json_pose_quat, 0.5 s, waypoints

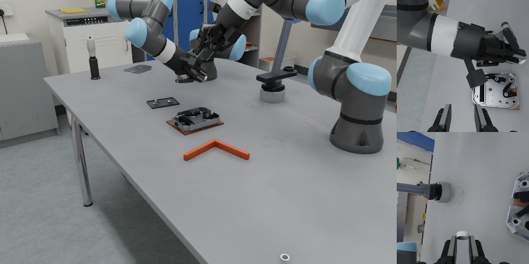R 329 -39 148, -79 3 -61, 61 16 -78, 15. L 401 102 267, 37 -51 -78, -92 -9 -38, 31. Camera 982 944 498, -50 -75 -44, -83 55 -1
{"right": {"position": [0.329, -0.039, 0.148], "rotation": [0.344, -0.588, -0.679, 0.275], "gripper": 0.015}, "left": {"position": [0.401, 0.102, 0.267], "rotation": [0.050, 0.661, -0.672, 0.329], "gripper": 0.031}}

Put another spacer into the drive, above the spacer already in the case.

{"right": {"position": [0.375, -0.035, 0.165], "rotation": [0.507, -0.504, -0.660, 0.230], "gripper": 0.006}, "left": {"position": [0.417, 0.038, 0.265], "rotation": [0.058, 0.624, -0.659, 0.416]}}
